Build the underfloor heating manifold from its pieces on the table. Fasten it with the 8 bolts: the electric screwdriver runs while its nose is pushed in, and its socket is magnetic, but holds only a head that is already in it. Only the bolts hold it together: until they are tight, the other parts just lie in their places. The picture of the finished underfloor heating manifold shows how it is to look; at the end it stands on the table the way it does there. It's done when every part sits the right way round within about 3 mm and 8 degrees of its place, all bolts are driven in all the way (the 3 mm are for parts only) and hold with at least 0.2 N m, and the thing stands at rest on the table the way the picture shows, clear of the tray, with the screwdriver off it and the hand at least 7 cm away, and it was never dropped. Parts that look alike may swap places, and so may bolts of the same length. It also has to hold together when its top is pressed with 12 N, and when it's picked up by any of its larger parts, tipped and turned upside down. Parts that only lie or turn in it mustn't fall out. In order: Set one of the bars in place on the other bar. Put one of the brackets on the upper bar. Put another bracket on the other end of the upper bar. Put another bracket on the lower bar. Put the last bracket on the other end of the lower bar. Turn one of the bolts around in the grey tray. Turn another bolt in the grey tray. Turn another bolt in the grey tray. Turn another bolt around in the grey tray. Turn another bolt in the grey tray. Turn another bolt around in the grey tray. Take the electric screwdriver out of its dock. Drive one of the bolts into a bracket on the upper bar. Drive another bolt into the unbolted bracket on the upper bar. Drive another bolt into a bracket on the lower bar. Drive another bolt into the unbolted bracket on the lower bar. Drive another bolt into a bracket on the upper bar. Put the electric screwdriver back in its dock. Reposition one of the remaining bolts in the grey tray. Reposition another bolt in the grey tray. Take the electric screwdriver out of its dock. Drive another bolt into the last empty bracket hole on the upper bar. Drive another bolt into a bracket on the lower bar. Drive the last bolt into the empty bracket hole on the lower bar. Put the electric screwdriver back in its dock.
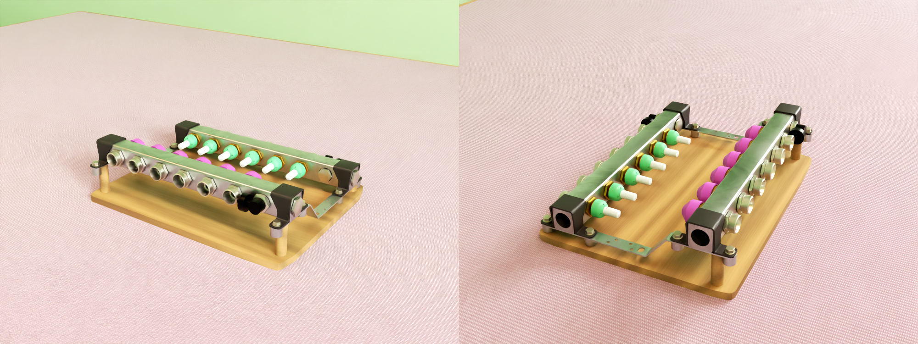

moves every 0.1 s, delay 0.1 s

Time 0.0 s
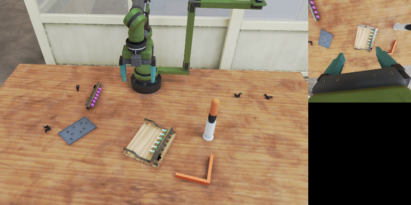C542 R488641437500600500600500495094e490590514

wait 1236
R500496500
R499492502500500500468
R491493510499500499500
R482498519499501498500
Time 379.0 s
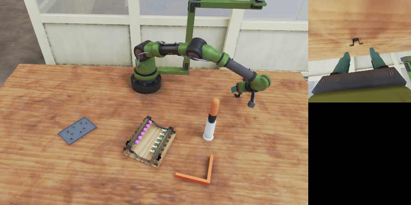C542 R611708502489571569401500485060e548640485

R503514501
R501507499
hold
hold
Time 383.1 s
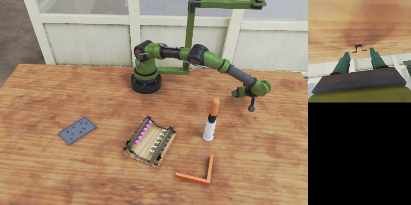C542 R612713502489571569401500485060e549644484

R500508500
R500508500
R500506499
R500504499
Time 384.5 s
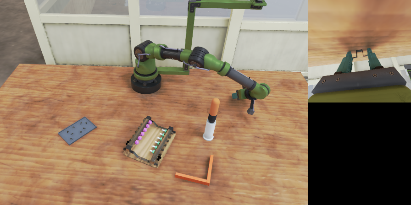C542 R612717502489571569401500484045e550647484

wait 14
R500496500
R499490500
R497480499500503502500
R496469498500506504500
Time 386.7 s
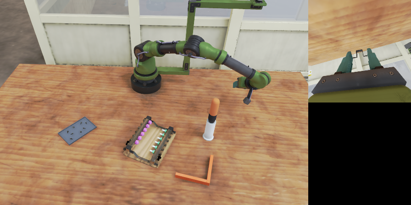C542 R607692500497570572405477519045e541629484

R482463493503532523500
R481467491504533524500
R481472491505534525500e479470513
R481476491506534526500
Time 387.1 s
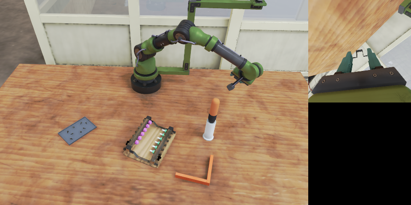C542 R600680496508567574433449554045e530615488

R482481492508534526500
R483485492509534526500
R483489493510534527500
R482493493512533527500
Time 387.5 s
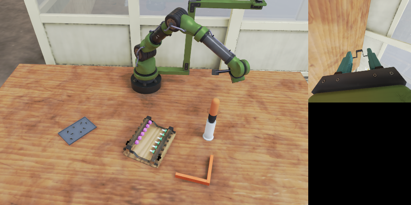C542 R591673493523562575498423564045e523606493

R481497492513533526500
R481501490514532526500
R481505490516532527500
R481509491518531526500
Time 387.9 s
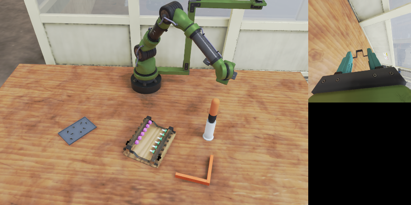C542 R583674488536557574554423533045e518602496

R481513491518530526500
R481515490519530525500
R481520491520529525500e503502498
R482526492521528524500
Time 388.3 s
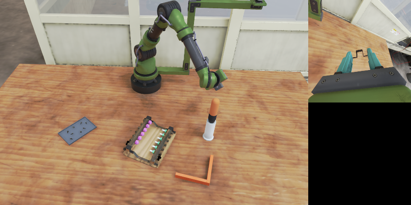C542 R576680485547552572581442489045e517602496

R483532492521526523500
R483536491521525522500
R484539492520522519500
R485542493518519516500
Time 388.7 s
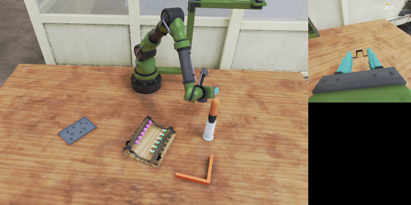C542 R569695481557546568581480445045e521608489

R488540495513514512500
R493534498509509508500
R497526499504504504500e510518488
R499518499501502502500
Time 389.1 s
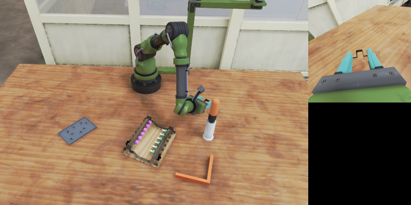C542 R565710480561544566573499432045e525617481

R500510499
R500504500500500500500
hold
hold
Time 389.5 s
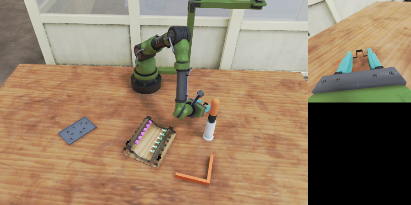C542 R565712480561544565573500432045e526619480

R500499500
hold
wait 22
R500502500
R500503500
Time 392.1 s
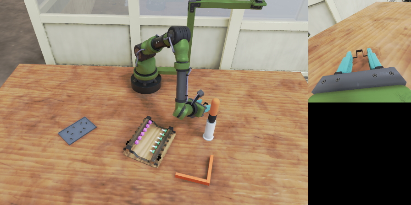C542 R565712480561544566573500432045e526619480

R500504499
R500506499499500500500
R500506500
R500506501
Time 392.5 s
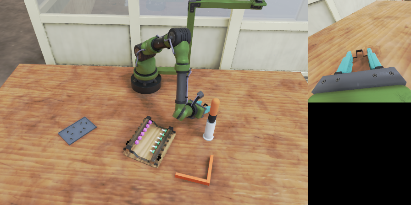C542 R565715480561545565573499432045e527621479

R501506501500500501500
R501505500
R500503499
R500502499
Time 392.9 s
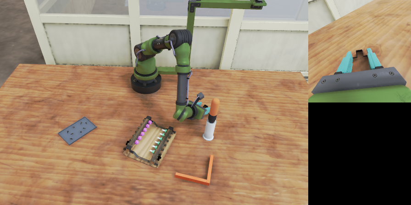C542 R565717480561545565573500432045e528622478

hold
R500501500500500500514
R500501500500500500510
hold
hold
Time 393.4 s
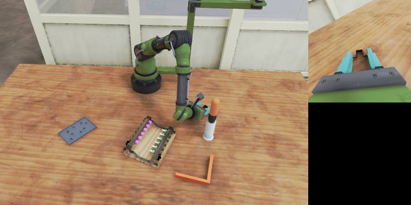C542 R565717480561545565573500432057e528622478

R500500500
hold
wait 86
R500497500
R500492500
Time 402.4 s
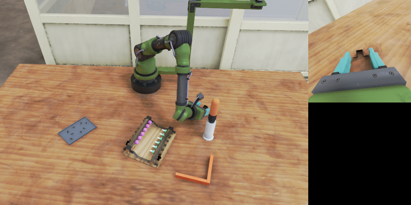C542 R565717480561545565573500432055e528622478

R500489501496499505479
R500490501488499514500
R501494502480498523500e507463550
R501498502474497529500e498461555
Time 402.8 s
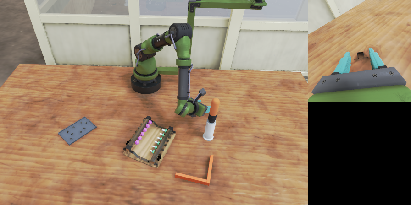C542 R565713480553560560574502432055e529611491

R499500500472498530500e492467550
R499500499473499527500e491476539
R499500498475499525500
R499500498476499524500
